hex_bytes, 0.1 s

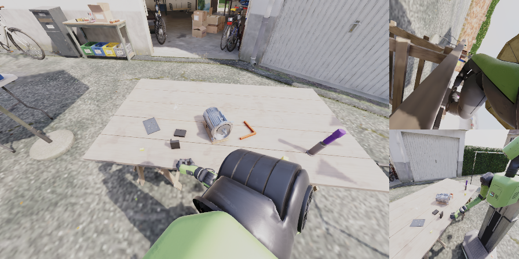R -66 720 369, -24 30 92, -97 -1 -25, 7, tips 18 30 107, 18 61 108, 7 44 66, -10 42 59. Base. Head -48 50. Camera 735, 0 77 64, 100 0 0

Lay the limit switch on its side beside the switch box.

80D801809800800800F87800800800800800800800800800800800800800800800800800
